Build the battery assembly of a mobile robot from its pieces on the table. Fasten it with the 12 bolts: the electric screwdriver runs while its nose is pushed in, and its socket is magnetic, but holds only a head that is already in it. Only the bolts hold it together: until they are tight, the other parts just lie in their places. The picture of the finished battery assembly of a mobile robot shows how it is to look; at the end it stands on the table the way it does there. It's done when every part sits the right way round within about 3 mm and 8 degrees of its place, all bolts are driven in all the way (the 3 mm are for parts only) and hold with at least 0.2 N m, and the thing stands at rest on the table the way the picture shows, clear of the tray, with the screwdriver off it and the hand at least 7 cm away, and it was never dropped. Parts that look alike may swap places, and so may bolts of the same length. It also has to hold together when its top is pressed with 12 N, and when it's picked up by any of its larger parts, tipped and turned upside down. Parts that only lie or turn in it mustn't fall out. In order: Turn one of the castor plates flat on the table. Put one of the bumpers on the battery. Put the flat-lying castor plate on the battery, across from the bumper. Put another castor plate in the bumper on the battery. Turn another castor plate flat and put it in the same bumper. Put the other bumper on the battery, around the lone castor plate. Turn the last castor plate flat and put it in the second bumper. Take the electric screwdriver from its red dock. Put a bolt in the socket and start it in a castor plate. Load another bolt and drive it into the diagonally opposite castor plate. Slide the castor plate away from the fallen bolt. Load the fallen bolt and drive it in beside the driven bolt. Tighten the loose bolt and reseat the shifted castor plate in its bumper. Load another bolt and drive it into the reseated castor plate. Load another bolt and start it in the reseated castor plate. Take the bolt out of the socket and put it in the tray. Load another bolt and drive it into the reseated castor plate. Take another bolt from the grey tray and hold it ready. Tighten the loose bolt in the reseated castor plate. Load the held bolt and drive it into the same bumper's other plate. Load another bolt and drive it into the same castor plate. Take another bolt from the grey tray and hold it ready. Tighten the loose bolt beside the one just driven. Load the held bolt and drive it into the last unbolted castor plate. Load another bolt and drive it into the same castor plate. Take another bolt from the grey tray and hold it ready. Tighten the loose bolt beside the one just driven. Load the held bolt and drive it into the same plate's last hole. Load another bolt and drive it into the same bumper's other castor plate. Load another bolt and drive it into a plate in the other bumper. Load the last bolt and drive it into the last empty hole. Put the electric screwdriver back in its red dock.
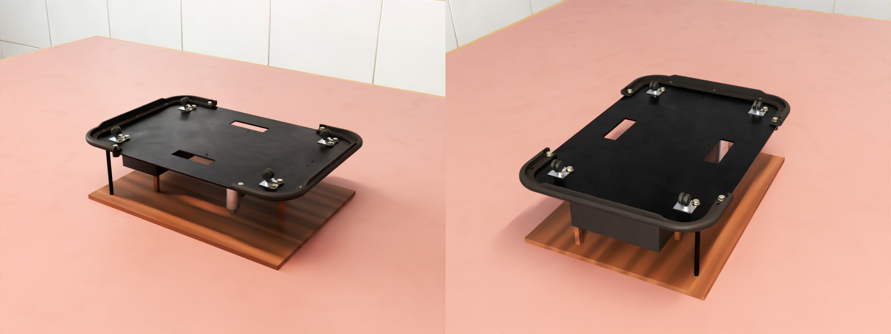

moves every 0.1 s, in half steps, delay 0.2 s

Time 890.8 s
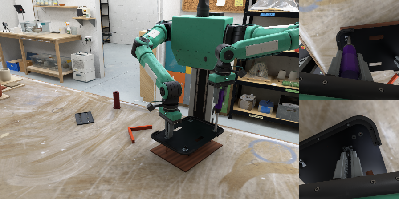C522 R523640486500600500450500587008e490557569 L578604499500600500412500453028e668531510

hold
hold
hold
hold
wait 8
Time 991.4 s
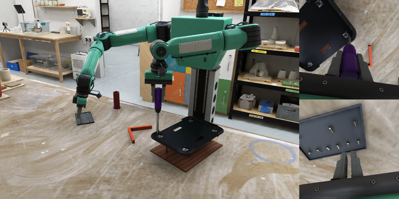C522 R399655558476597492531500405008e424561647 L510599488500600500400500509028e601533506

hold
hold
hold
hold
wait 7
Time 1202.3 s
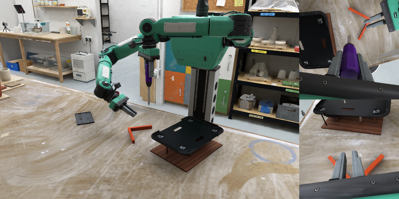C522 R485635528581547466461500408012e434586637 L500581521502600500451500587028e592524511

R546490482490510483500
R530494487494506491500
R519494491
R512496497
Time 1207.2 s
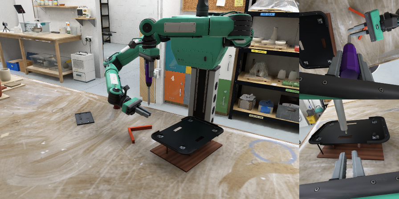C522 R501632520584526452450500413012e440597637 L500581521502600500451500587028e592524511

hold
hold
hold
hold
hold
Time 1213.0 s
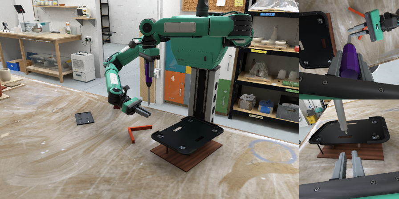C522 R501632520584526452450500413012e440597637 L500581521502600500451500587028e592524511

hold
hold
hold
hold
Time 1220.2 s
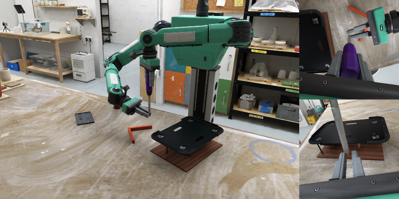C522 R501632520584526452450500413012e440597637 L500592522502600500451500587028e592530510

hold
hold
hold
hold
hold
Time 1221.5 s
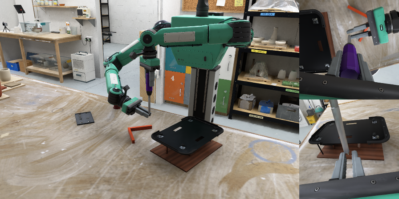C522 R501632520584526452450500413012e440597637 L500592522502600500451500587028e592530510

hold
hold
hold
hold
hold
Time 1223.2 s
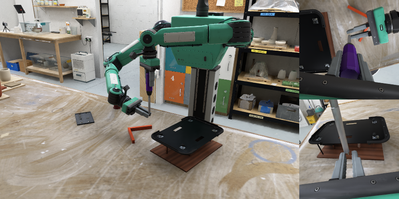C522 R501632520584526452450500413012e440597637 L500592522502600500451500587028e592530510

hold
hold
hold
hold
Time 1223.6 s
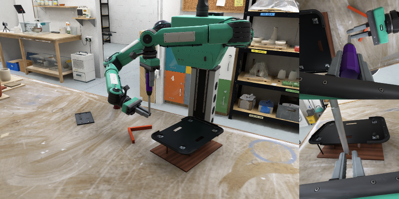C522 R501632520584526452450500413012e440597637 L500592522502600500451500587028e592530510

hold
hold
hold
hold
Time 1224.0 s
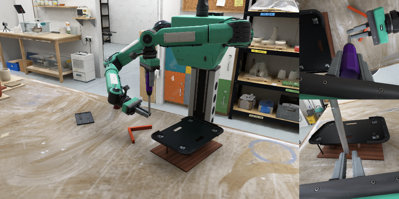C522 R501632520584526452450500413012e440597637 L500592522502600500451500587028e592530510

hold
hold
hold
hold
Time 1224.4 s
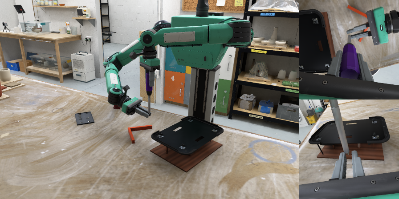C522 R501632520584526452450500413012e440597637 L500592522502600500451500587028e592530510

hold
hold
hold
hold
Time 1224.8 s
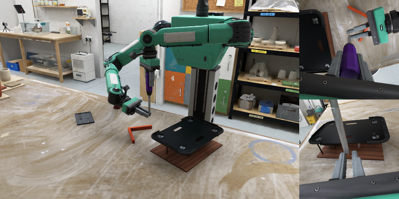C522 R501632520584526452450500413012e440597637 L500592522502600500451500587028e592530510

hold
hold
hold
hold
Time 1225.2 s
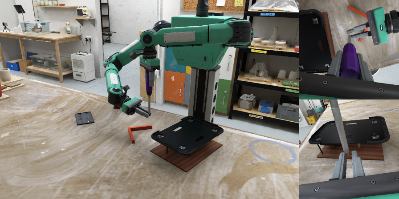C522 R501632520584526452450500413012e440597637 L500592522502600500451500587028e592530510

hold
hold
hold
hold
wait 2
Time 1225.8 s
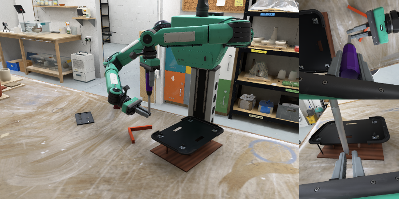C522 R501632520584526452450500413012e440597637 L500592522502600500451500587028e592530510

hold
hold
hold
hold
hold
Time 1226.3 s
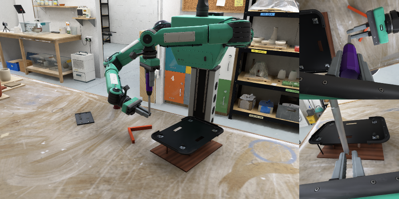C522 R501632520584526452450500413012e440597637 L500592522502600500451500587028e592530510

hold
hold
hold
hold
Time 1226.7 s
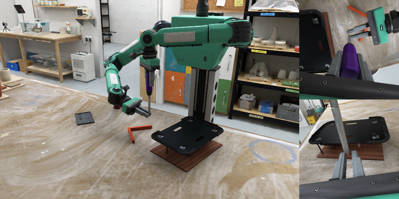C522 R501632520584526452450500413012e440597637 L500592522502600500451500587028e592530510

hold
hold
hold
hold
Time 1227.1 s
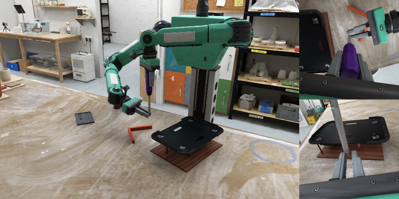C522 R501632520584526452450500413012e440597637 L500592522502600500451500587028e592530510

hold
hold
hold
L502498501
R503498500500500500497
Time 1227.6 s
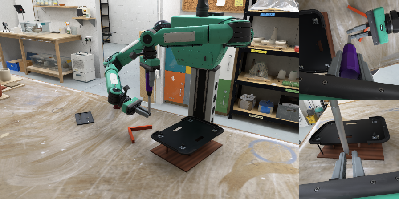C522 R501632520584526452450500413012e440597637 L500592522502600500451500587028e592530510

hold
R503498502500500500497 L504496501
R503498502
R500496500498502499497
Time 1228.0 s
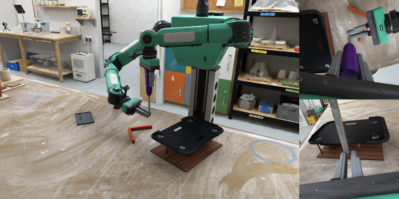C522 R501632520584526452450500413009e440597637 L500593522502600500451500587028e592530510

hold
R503498502500500500500
hold
hold
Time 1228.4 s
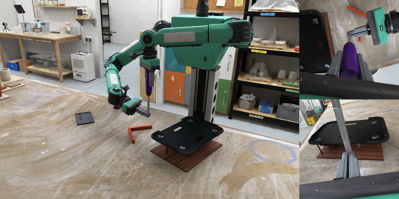C522 R501632520583525451449500414001e440598638 L500593522501600501451500587028e592530510

R502498501500500500506
hold
hold
hold
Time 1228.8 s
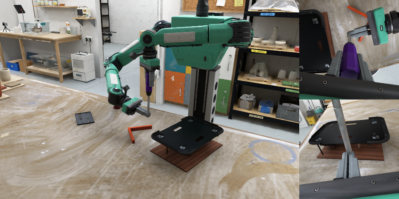C522 R501632521584525451450500414002e440598638 L500593522502600501451500587028e592530510

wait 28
L502494501
hold
L502492501
L503492502
L503492502
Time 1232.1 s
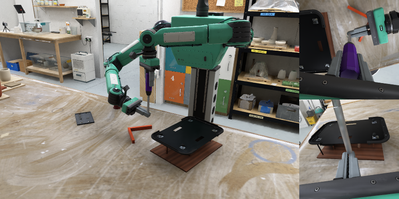C522 R501632521584525451450500414002e440598638 L500592522502600500451500587028e592530510

L503492502
L504490501
L504490501
L504492501
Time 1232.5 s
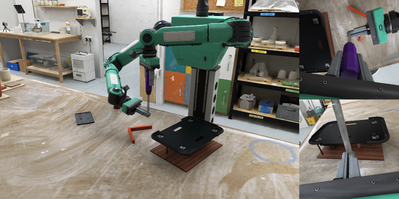C522 R501632521584525451450500414002e440598638 L500591522502600501451500587028e592529510

L504492501
L504490501
L503490500
L503492500
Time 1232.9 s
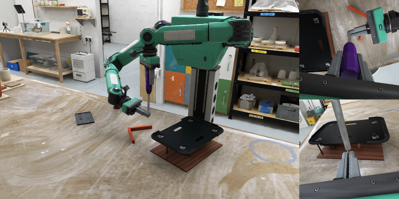C522 R501632521584525451450500414002e440598638 L501590522502600500451500587028e592529510

L503494502
L505494504
L503492502
L503492502
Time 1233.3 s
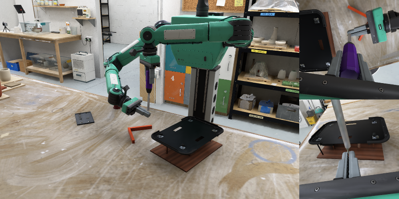C522 R501632521584525451450500414002e440598638 L501589522502600500451500587028e592528510

L503492502
L504490501
L503488500
L503486500
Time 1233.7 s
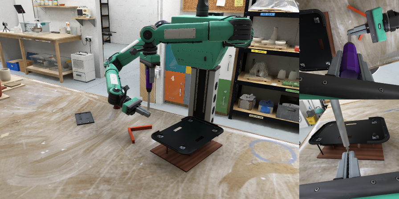C522 R501632521584525451450500414002e440598638 L501588522502600500451500587028e592528510

L503488500
hold
hold
L503496502
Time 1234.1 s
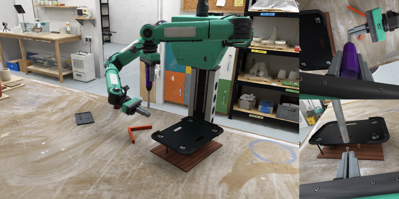C522 R501632521584525451450500414002e440598638 L501586522502600500451500587028e592527510

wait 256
R502496501
R498496503
R487494508500498503500
R476496515501496506500
R461498526504494511500e480472507
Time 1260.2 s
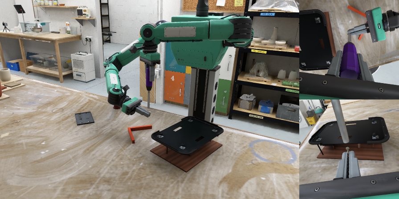C522 R500631521584525451450500414002e440598638 L501586522502600500451500587028e592527510

R447504538508490516500
R433510547511484523500
R424520553511480528500
R414524559512476534500
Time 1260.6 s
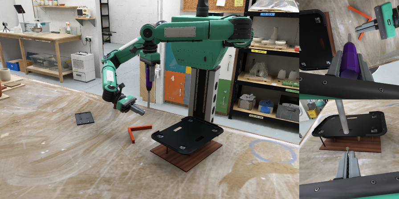C522 R491632526583533456454499411002e436592641 L501586522502600501451500587028e592527510

R410524561514474538500
R406524560515472541500e482448494
R406522557512472541500
R404520556509472542500
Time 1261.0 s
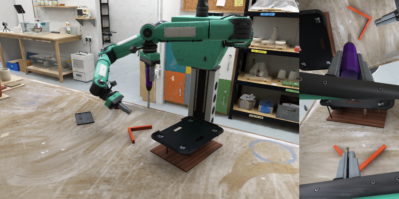C522 R473637538579556474469498405002e431582643 L501586522502600500451500587028e592527510

R403520557507472545500
R401520556505474544500
R400520555502472544500e491468508
R398518554501472543500
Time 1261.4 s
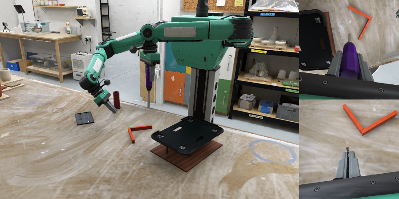C522 R452642550561579493490499401002e427573644 L501586522502600501451500587028e593527510

R398516554498474543500
R401518553495474544500
R405518554493474542500
R412518549493476537500
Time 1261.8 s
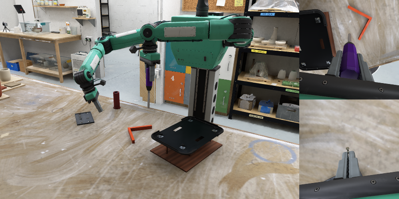C522 R429646562534594502510499401002e425567649 L501586522502600501451500587028e593527510

R420518538493478532500
R435516527494484525500 L503496500
R454514518496488519500
R473512513498492513500
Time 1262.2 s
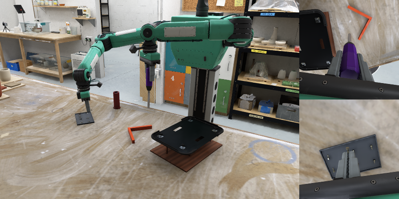C522 R409651572506600501528499404002e424565658 L501586522502600500451501587028e593527510

R490510507
R498506503
hold
hold
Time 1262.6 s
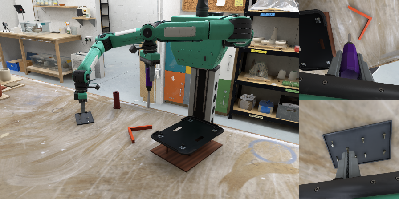C522 R402654575497600499534500406002e423565660 L501586522502600500451500587028e593527510

hold
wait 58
R504500501
R504502501e500498490
R504508501
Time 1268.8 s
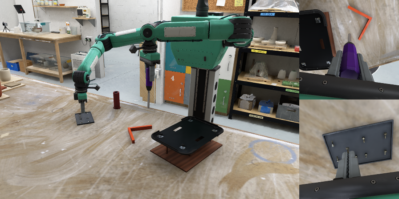C522 R402655575497600499534500406002e424565660 L501586522502600500451500587028e593527510

R504512501
R504516501
R504516501
R504514501
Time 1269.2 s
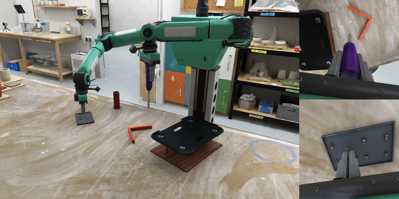C522 R402657575497600499534500406002e424565659 L501586522502600500451500587028e593527510

R503508502
R502504501
R502500501
hold
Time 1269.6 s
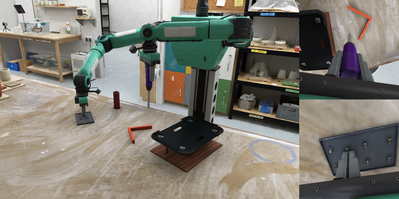C522 R402661575497600499534500406002e424567658 L501586522502600500451500587028e593527510

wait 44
R502498501500500500514
R502498501500500500507
hold
hold
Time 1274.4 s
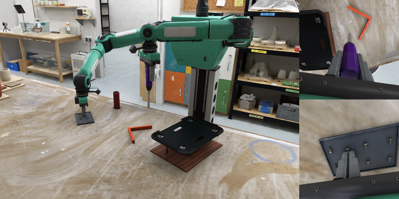C522 R402661575497600499534500406003e424567658 L501586522502600500451500587028e593527510

R503494500499500502500
R503490500
R500486497498500503500
R497480490497500508500
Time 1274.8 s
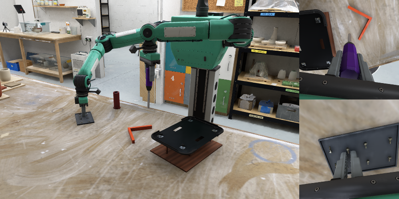C522 R402661575497600499534500406008e424567658 L501586522502600500451500587028e593527510

R494478481496500512500
R492478474495500514500
R488480469495500516500
R487482468494500518500
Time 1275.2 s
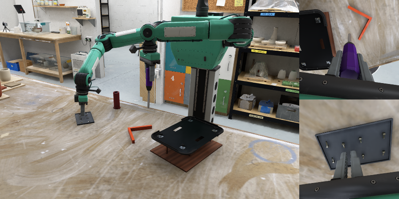C522 R401657572490599496534500406008e424566658 L501586522502600500451500587028e593527510

R489486472494500515500
R491492478495500514500
R495496486497500510500
R499500494
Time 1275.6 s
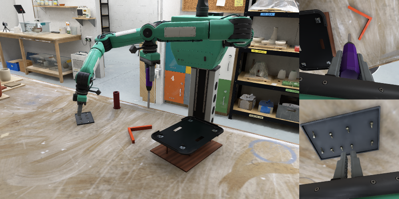C522 R398654565479597492534500406008e424565655 L501586522502600500451500587028e593527510

R501500498499500502500
hold
hold
hold
